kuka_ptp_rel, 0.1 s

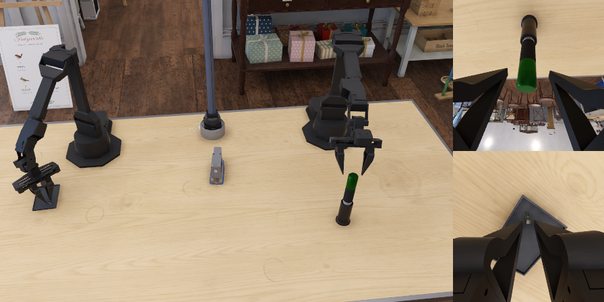R joints -31 1 131 13 46 99, 331 -596 24, 12 11 -99, 66 -75 0, 15. L joints 10 -2 102 -1 51 1, 496 394 200, 48 -8 -87, 16 99 0, 56. Camera 1480 -94 1152, -76 8 -64, 10 99 0

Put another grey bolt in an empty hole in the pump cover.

R: PTP_REL {A1 0.01, A2 0.37, A3 0.17, A4 0.32, A5 -0.58, A6 -0.52}
